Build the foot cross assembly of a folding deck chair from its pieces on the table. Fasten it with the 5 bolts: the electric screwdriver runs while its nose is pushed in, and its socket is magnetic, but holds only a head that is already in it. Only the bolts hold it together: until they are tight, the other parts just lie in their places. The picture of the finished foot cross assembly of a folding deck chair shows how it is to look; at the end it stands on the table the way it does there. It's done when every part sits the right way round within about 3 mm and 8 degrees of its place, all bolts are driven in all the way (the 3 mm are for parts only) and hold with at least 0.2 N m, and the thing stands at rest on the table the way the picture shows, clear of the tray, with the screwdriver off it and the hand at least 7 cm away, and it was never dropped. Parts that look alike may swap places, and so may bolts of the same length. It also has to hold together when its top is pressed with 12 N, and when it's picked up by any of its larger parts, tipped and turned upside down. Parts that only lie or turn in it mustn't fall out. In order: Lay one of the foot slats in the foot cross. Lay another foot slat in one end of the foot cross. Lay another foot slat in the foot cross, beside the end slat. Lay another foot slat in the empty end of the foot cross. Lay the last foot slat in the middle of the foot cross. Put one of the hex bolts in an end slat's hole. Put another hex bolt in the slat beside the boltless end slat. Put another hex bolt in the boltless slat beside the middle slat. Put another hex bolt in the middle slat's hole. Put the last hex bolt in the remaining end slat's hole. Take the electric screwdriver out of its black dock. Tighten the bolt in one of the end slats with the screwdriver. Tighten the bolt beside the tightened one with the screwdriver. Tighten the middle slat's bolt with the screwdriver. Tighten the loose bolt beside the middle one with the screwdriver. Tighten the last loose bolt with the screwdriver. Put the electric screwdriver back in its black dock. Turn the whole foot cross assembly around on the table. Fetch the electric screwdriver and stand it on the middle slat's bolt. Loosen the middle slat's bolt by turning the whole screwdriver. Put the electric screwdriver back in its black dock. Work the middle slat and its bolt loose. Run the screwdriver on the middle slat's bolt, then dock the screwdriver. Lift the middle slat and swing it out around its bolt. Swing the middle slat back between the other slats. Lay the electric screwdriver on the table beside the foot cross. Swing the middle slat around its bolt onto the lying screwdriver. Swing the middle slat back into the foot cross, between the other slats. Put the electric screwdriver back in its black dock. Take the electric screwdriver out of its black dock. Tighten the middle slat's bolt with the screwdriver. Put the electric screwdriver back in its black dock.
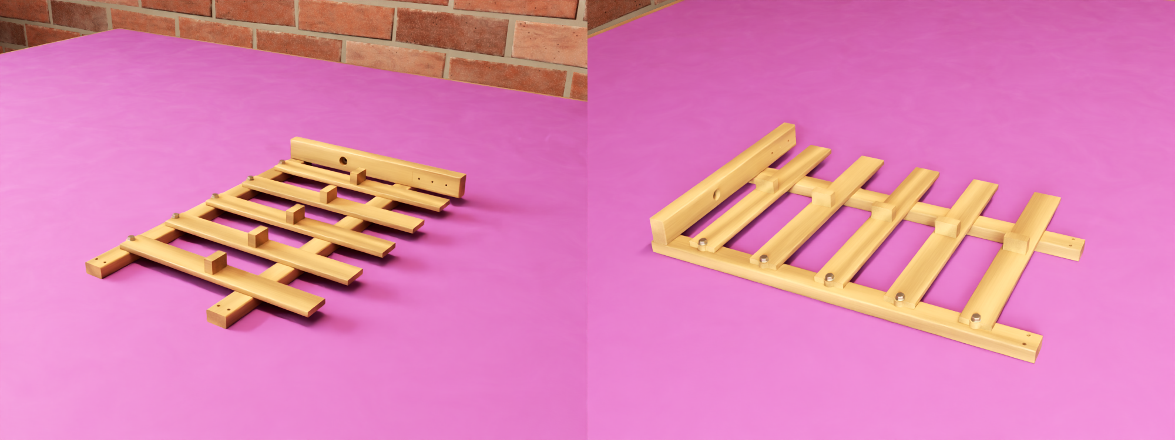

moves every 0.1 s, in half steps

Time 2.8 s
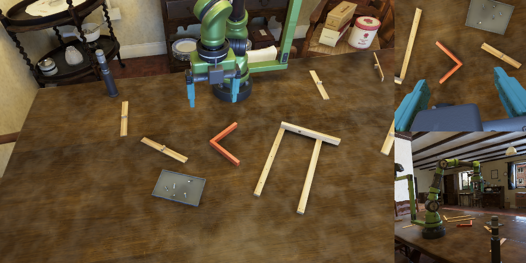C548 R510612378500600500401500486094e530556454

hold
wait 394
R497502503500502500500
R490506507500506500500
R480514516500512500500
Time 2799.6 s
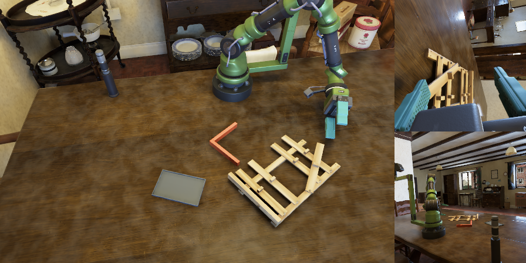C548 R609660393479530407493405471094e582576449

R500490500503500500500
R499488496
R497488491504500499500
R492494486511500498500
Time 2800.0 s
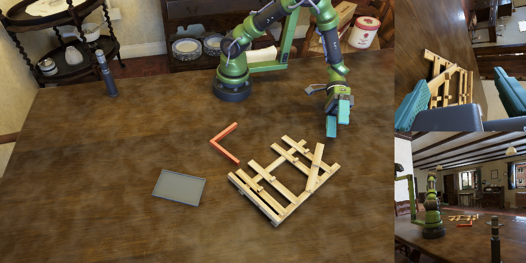C548 R608658392479534408493406467094e580573449

R485502475520500495500
R480508467527500494500
R474512461531500493500
R472514458534500493460
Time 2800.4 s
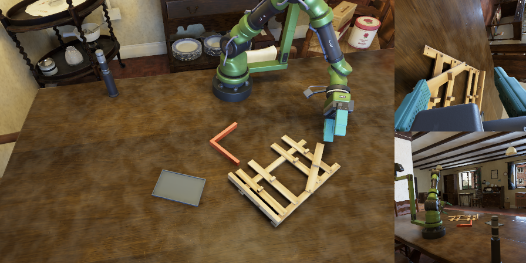C548 R603660384481553418488415448094e570569445

R473514457534500493460
R473514457536500491460
R473514459536500491500
R476512460534500493460
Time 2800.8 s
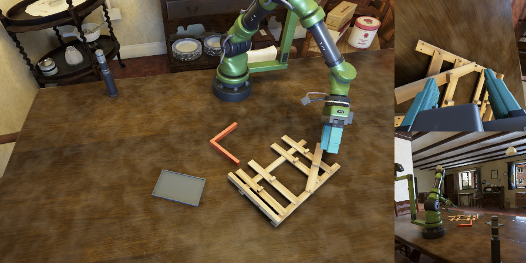C548 R597663375484575435483433427060e558566440

R474512461534500493460
R473512462536500491468e453512462
R473512462534502490500
R474512461533500491500
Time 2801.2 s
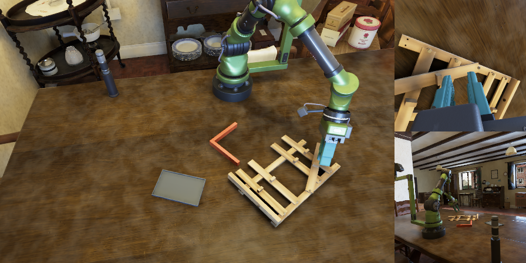C548 R592666366490590457479456413022e549569432

R474510461534500493500
R474508461534500493500
R473508462534498493500
R476508465533498491500
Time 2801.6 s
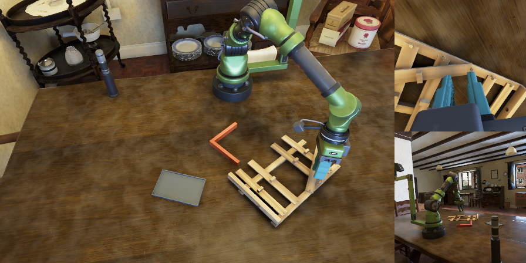C548 R586668358496598483477482404022e541577421

R478512468530500491500
R481518474524500494500
R488526481516500496500
R492528488510500499500
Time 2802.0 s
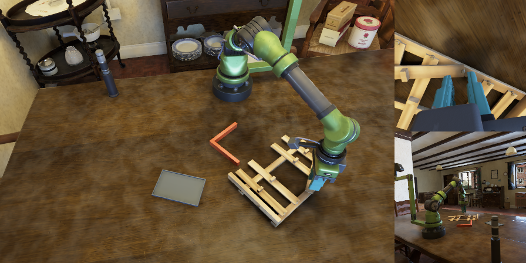C548 R583672353500600499476499403022e539587413

R497526494
R500520497
R499514499
R500508500
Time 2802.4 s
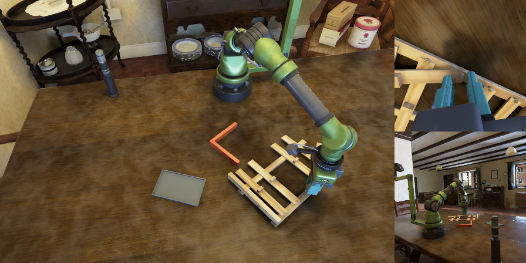C548 R582676352500600500476500403022e540591411

hold
hold
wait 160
R499502499
R499506499
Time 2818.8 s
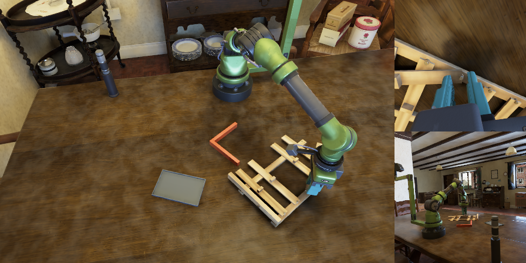C548 R582677352500600500476500403022e540591411

R499508499
R499510499
R500510500
R500508500
